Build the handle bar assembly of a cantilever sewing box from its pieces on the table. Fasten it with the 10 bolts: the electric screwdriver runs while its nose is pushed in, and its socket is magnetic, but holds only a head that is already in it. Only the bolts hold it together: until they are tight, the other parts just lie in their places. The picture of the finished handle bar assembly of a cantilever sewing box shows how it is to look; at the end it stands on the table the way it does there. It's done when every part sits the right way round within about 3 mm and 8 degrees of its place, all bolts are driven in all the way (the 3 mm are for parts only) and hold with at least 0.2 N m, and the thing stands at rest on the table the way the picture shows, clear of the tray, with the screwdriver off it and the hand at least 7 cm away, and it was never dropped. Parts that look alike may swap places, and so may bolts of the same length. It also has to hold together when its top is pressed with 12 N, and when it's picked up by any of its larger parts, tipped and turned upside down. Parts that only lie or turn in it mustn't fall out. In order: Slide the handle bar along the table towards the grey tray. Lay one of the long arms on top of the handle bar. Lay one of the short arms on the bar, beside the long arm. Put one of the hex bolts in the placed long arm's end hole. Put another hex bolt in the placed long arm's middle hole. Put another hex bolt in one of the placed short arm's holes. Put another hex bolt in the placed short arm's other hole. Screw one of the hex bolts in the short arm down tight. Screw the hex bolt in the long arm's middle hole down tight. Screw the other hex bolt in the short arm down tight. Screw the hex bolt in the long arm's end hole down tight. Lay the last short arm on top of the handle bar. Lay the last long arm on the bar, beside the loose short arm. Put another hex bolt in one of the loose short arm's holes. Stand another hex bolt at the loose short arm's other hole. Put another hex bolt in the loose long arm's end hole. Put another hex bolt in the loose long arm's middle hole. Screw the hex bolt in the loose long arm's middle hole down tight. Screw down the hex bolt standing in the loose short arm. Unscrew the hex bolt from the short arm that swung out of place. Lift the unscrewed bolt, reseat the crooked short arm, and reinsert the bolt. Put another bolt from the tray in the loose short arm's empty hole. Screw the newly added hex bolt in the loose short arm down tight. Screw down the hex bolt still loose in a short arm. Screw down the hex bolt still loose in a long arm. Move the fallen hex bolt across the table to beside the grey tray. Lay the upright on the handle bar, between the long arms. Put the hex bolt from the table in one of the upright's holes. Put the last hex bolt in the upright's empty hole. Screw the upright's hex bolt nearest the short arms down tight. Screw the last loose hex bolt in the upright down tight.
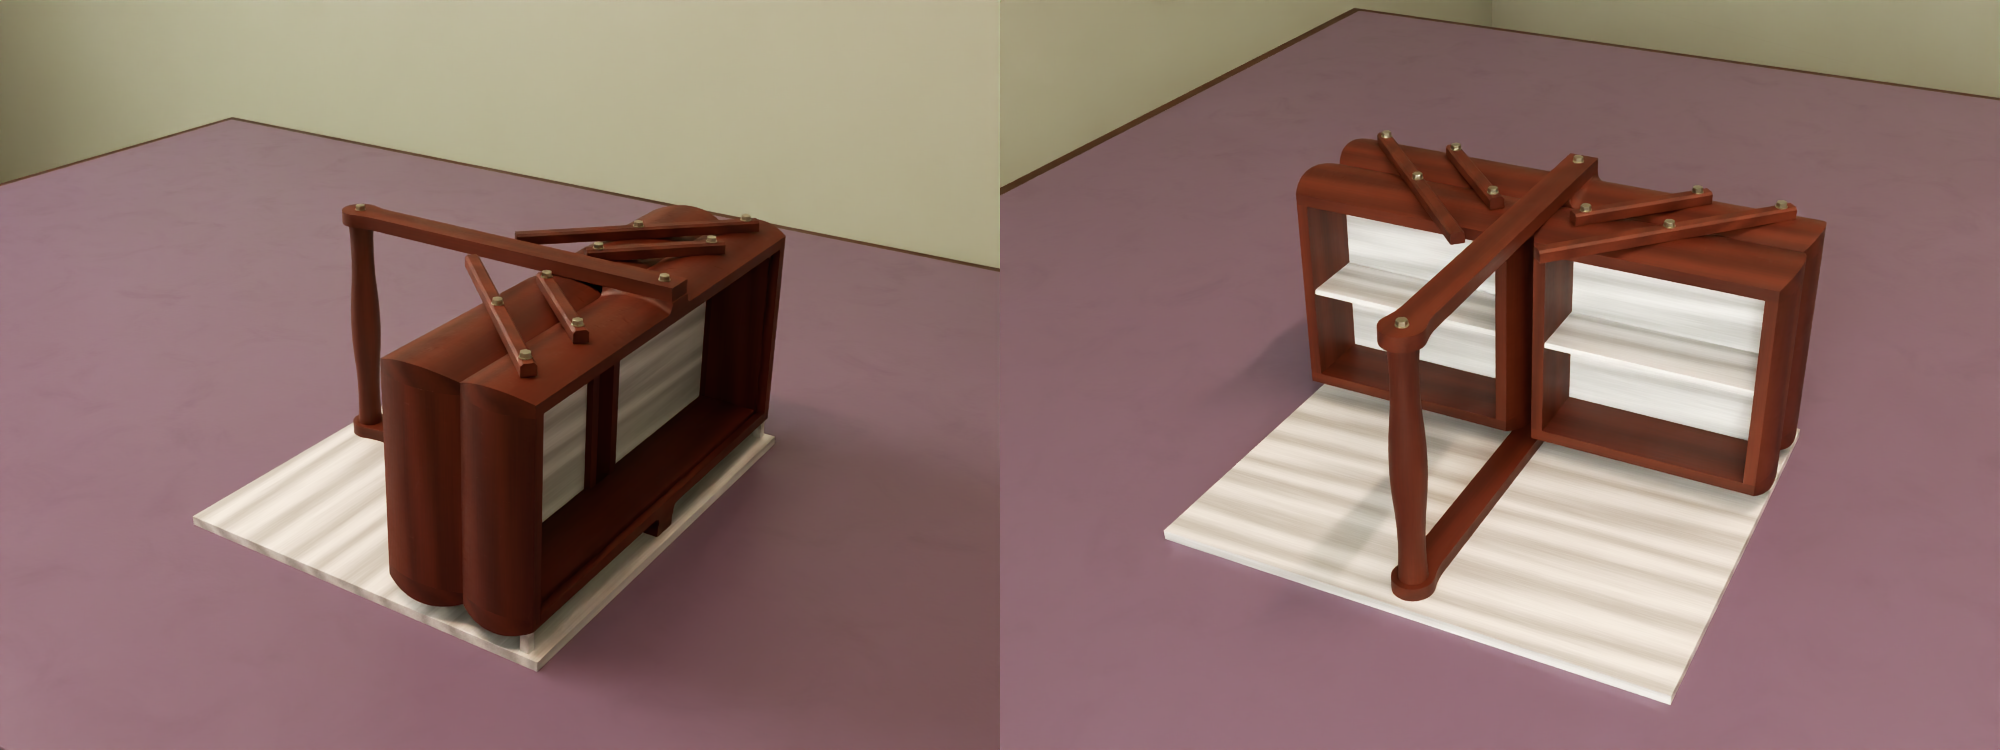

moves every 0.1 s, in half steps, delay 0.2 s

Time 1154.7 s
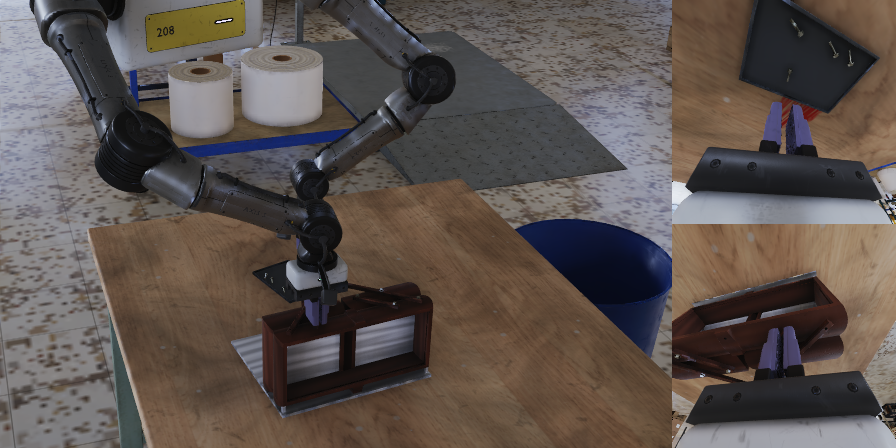C527 R499747639496600500402496479004e427664630 L495775749504600499422503563010e555678766

R499506502500612500500e493518508
R499506502500612500500
R497506503500612500500
R497506503500612500500
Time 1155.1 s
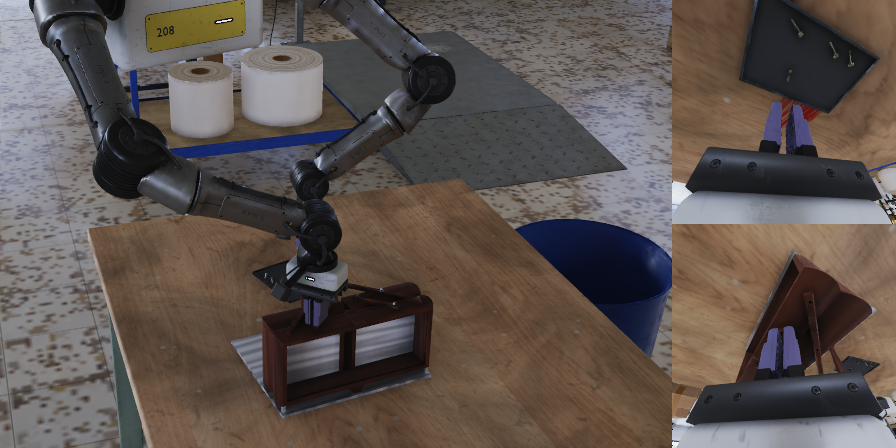C527 R500747640498600503419496558004e425668631 L495775749504600499422503563010e555678766

R499506502502612501500e492520512
R499506502502612501500
R499506502500612500500
R499506502500612500500
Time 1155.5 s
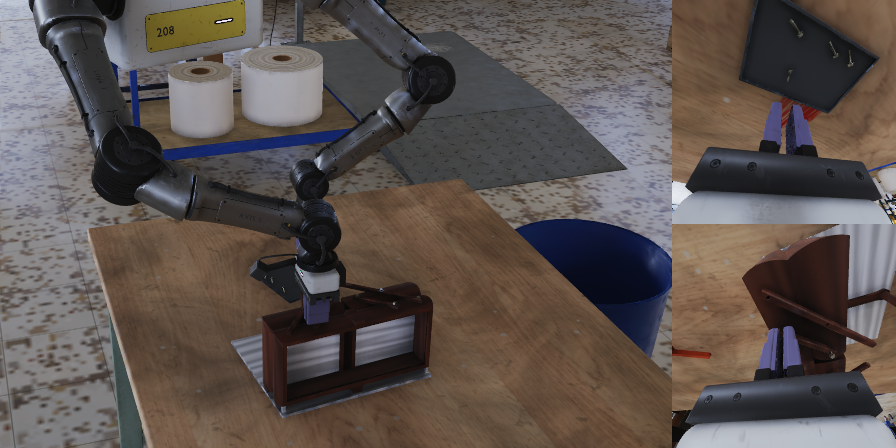C527 R501747640501600504498496600004e424672634 L495775749504600499422503563010e555678766

R499506502500610500500e492522515
R499506502500610500500
R499506502500612500500
R499506502500612500500e494524519
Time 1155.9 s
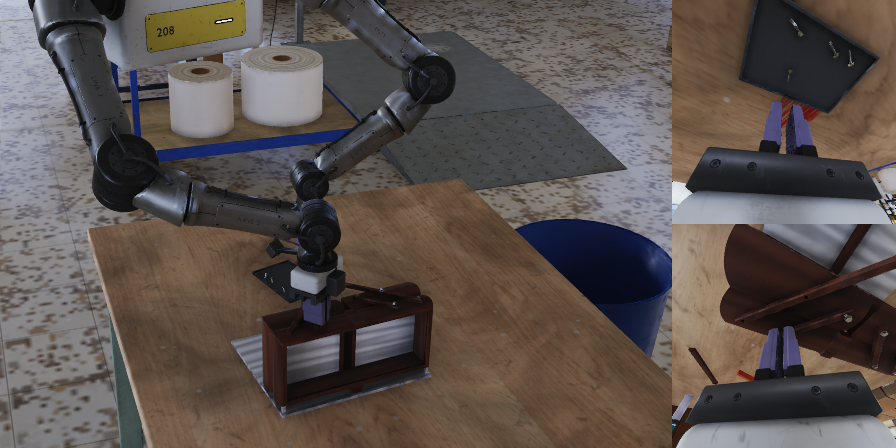C527 R502747639504600502572496569004e422677637 L495775749504600499422503563010e555678766

R499506502500612500500
R497506500500612500500
R497506500500612500500
R498506499500612500500e496522523
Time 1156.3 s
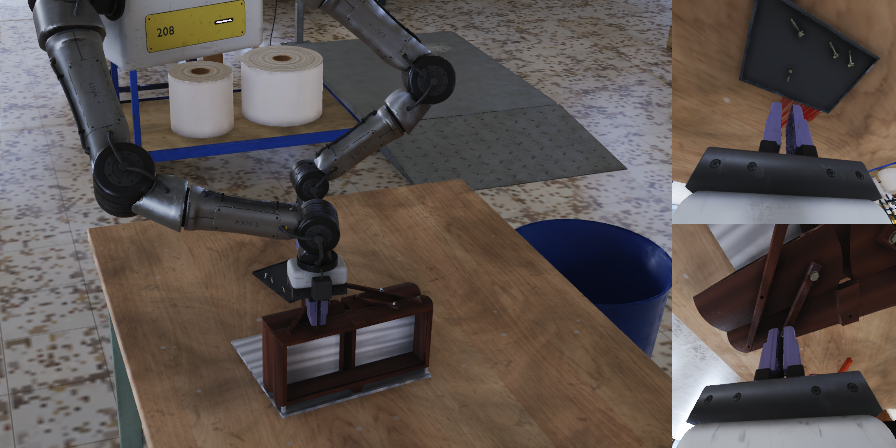C527 R502747637504600499600496504004e420682641 L495775749504600499422503563010e555678766

R498506499500612500500
R500506500500612500500
R497506500500612500500e498524530
R497506500500612500500
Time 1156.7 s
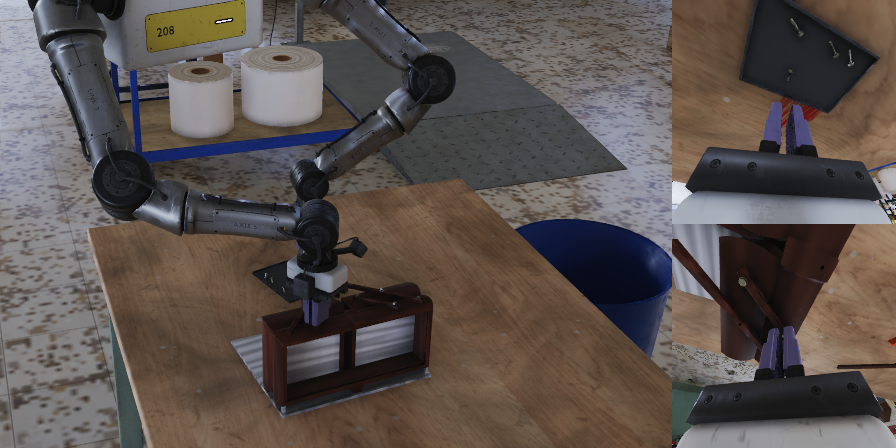C527 R501747636502600497562496422004e420687647 L495775749504600499422503563010e555678766

R497506500500582500500
R499506502499538502500
hold
R497506500500502500500
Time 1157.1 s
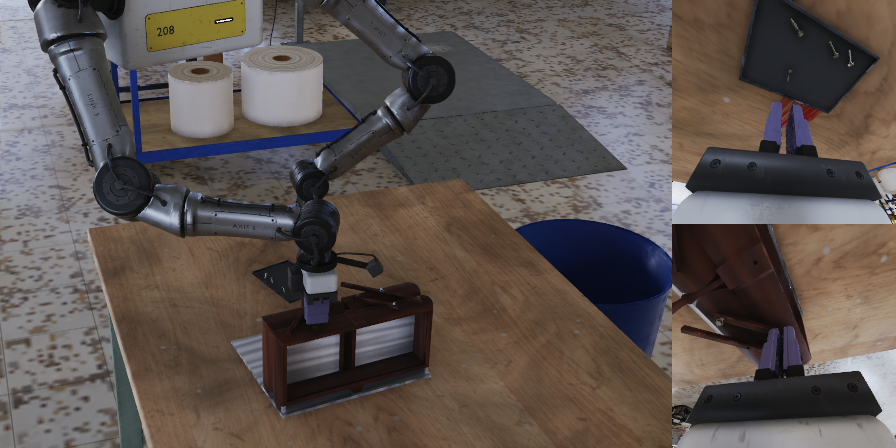C527 R500747636500600495520496402004e420690651 L495775749504600499422503563010e554678766

hold
hold
hold
hold
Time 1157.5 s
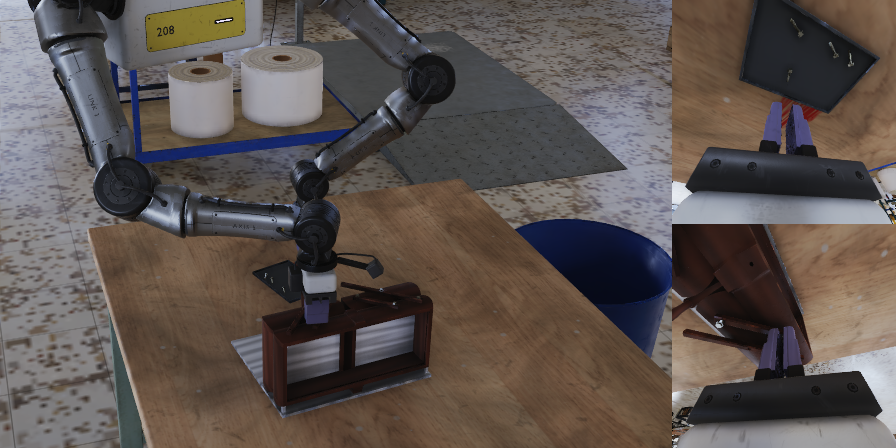C527 R500747636501600496520496402004e420691651 L495775749504600499422503563010e554678766

hold
R499504502
R500502500
R500500500
R500498500
R500496500
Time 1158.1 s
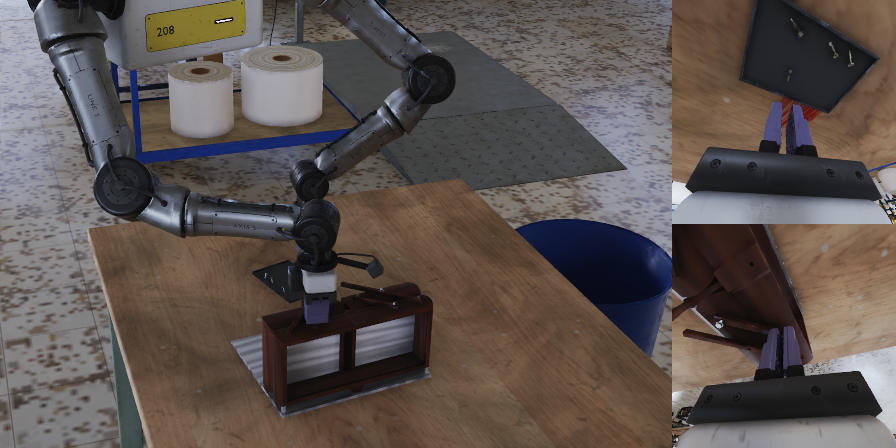C527 R500747636500600496519496402004e420691651 L495775749504600499422503563010e554678766

hold
R500498500
hold
hold
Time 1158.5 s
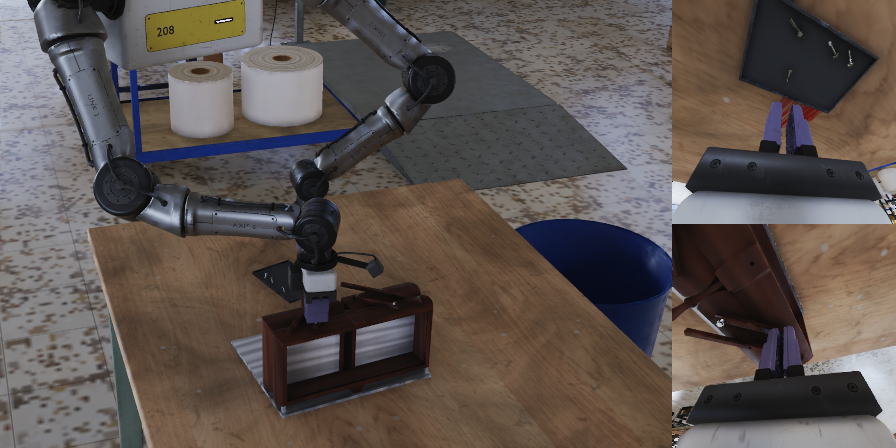C527 R500746636500600496519496402004e420691651 L495775749504600499422503563010e554678766

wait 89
R500502500
hold
R500504500
R500504500
hold
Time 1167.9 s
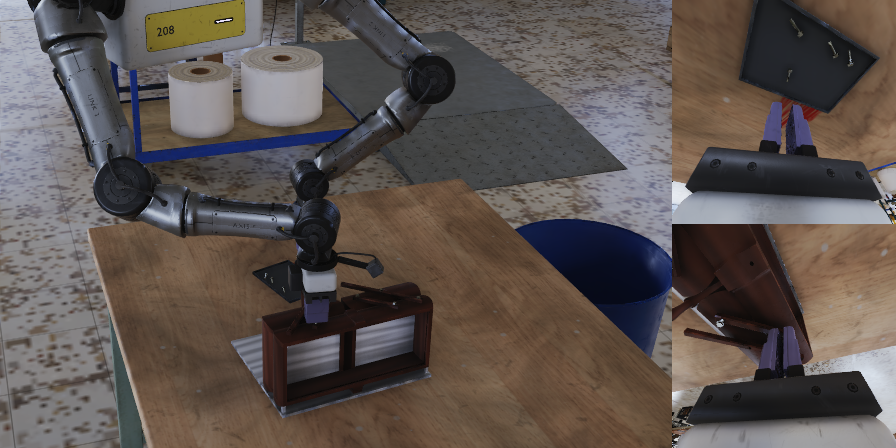C527 R500747636500600496519496402004e420691651 L495775749504600499422503563010e554678766

R500504500
hold
R497504500
hold
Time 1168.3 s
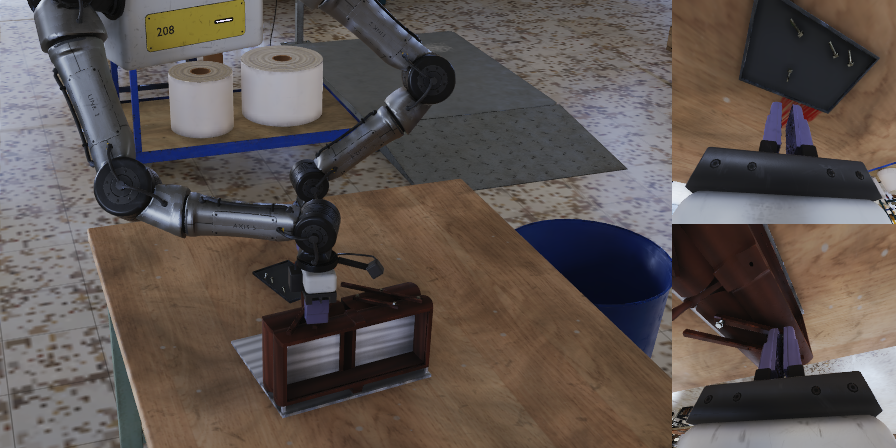C527 R500747636501600496519496402004e420691651 L495775749504600499422503563010e554678766

hold
hold
R497506500
hold
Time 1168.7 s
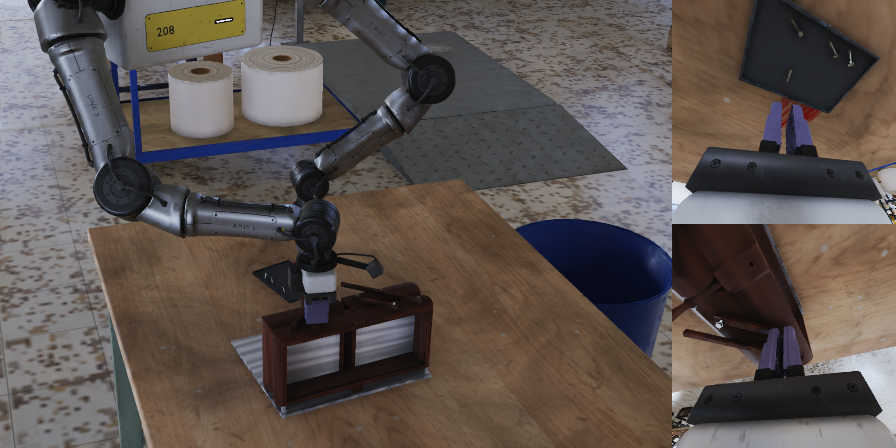C527 R500747636501600496519496402004e420691651 L495775749504600499422503563010e554678766

R496506502
hold
hold
hold
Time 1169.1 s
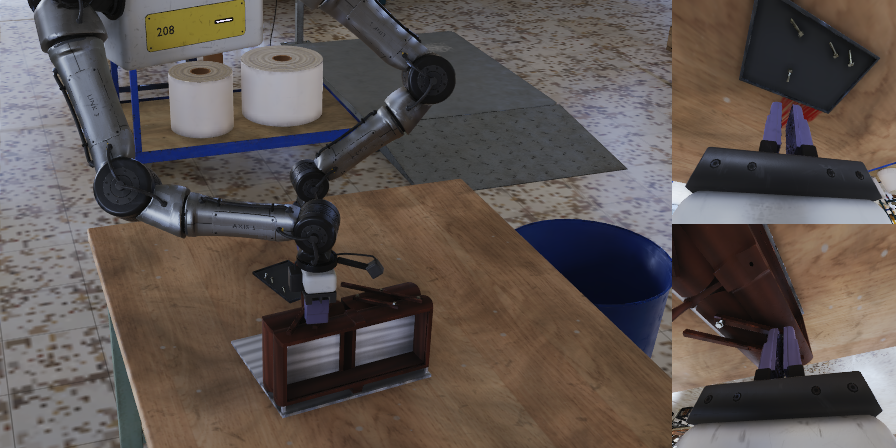C527 R500747636501600496519495402004e420691652 L495775749504600499422503563010e554678766

hold
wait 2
R497506500502480501500
R497506500502452501500e500488482
R497506500500436500500
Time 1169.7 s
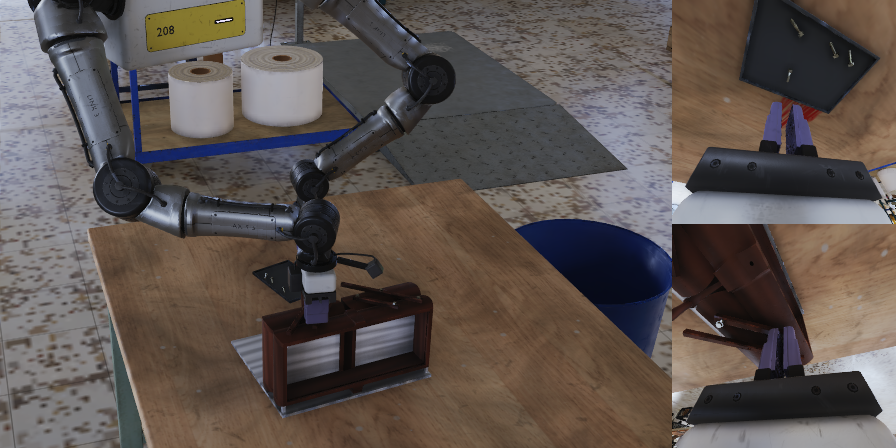C527 R500747636501600496530496405004e420690651 L495775749504600499422503563010e554678766

R497506500500432500500
R497506500500432500500
R497506500499430502500
R497506500499430502500e502482480
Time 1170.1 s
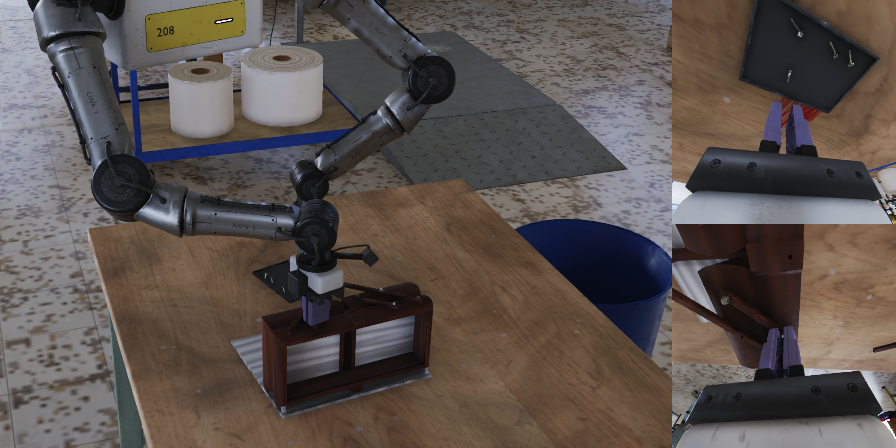C527 R501747636503600497568495426004e420688647 L495775749504600499422503563010e555678766

R497506500500432500500
R497506500502452501500
hold
hold
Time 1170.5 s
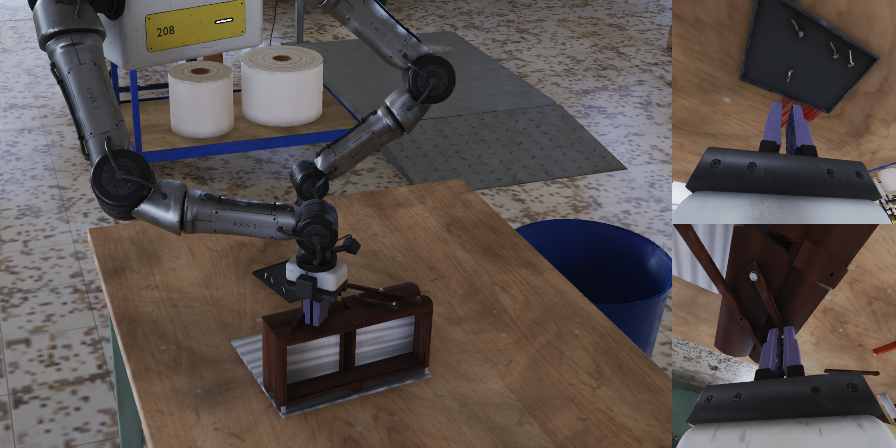C527 R502747637504600498593495464004e420684643 L495775749504600499422503563010e555678766

R497506500500498500500
hold
hold
R497506500499490502500
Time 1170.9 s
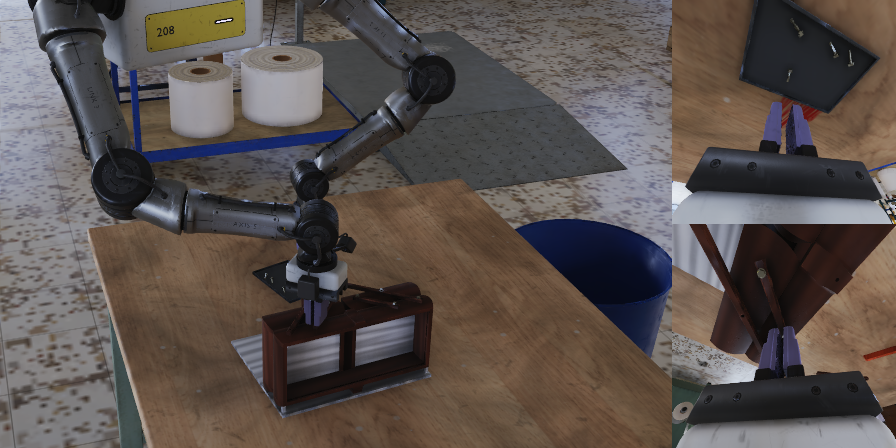C527 R502747637505600498594495466004e420684643 L495775749504600499422503563010e555678766

R497506500499464502500
R497506500500442500500
R497506500500432500500
R497506500500430500500e502482483
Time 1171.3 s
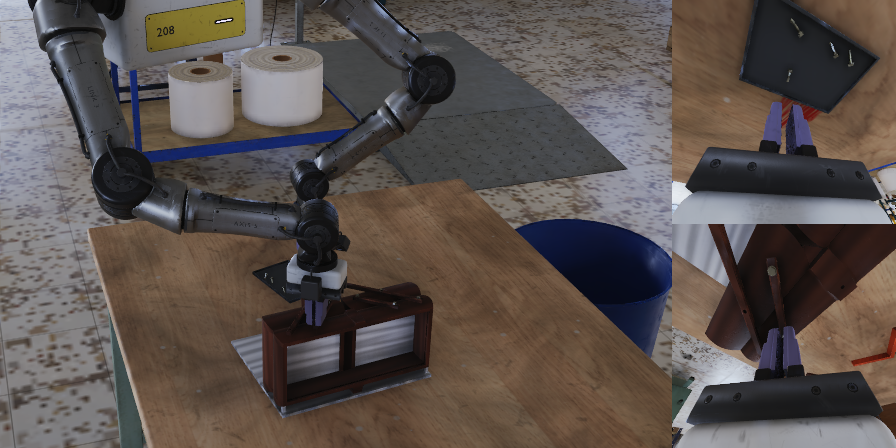C527 R502747637505600499599495489004e420683642 L495775749504600499422503563010e554678766

R494506500499432502500
R494506500500432503500
R496506499502430501500
R497506500500442500500
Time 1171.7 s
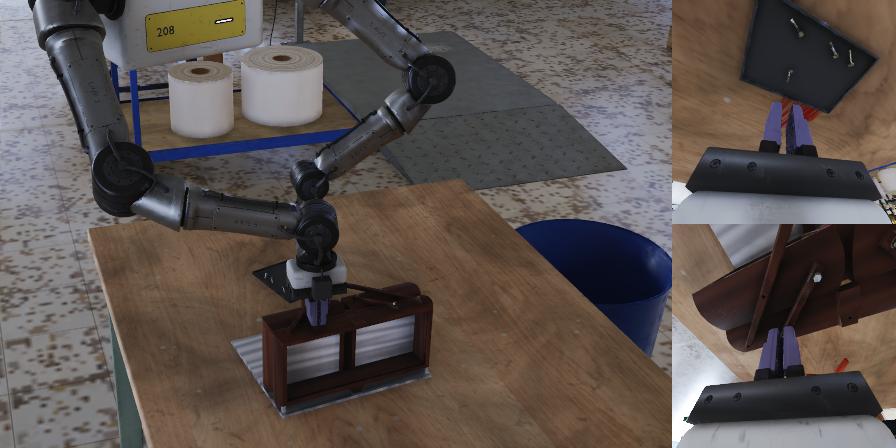C527 R502747638505600501592495539004e421679639 L495775749504600499422503563010e555678766

R497506500499468502500
hold
hold
R497506500500500500500
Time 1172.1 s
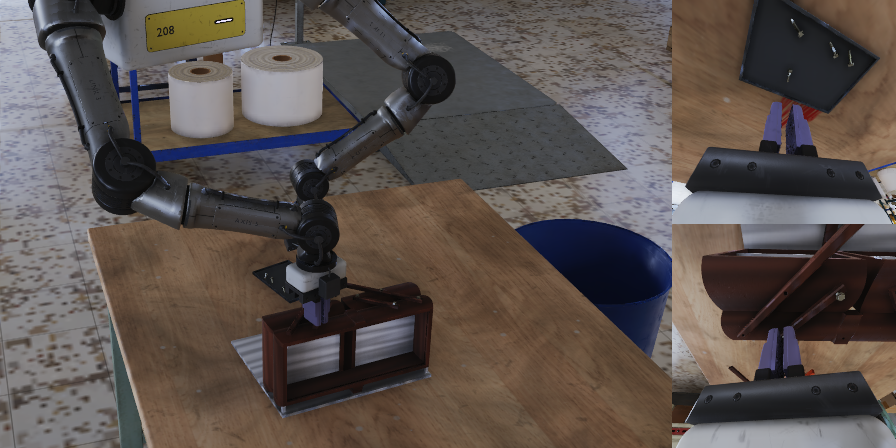C527 R502747639504600502578496563004e421678638 L495775749504600499422503563010e554678766

R497506500500498500500
R497506500500478500500
R497506500500450500500
R497506500500434500500e505484488
R497506500499432502500
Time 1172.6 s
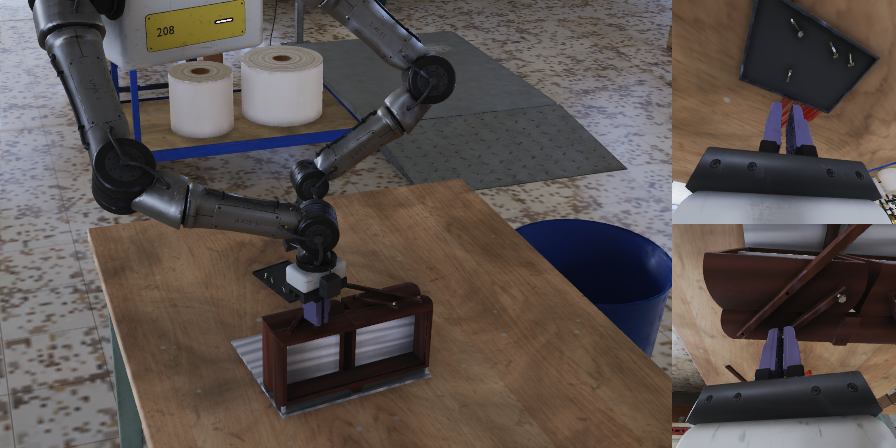C527 R502747639504600503565495576004e421677637 L495775749504600499422503563010e554678766

R497506500499432502500
R497506500500430500500
R497506500502430501500
R497506500500434500500
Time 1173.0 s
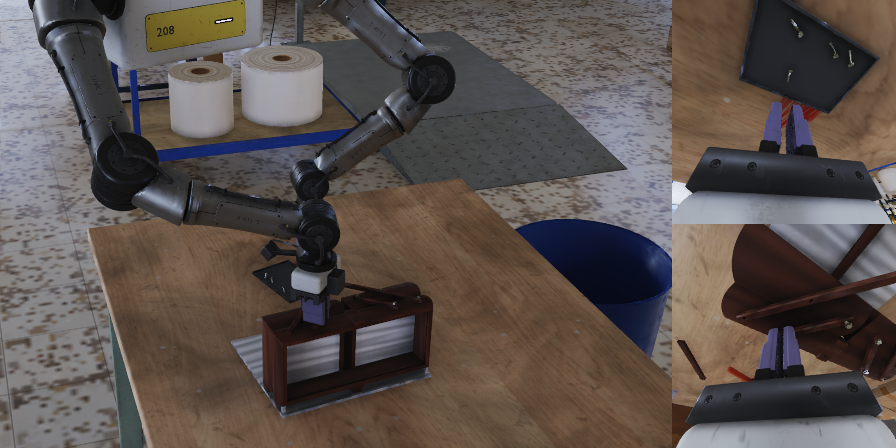C527 R502747640502600504520496598004e422674635 L495775749504600499422503563010e554678766

R497506500500454500500
hold
hold
hold
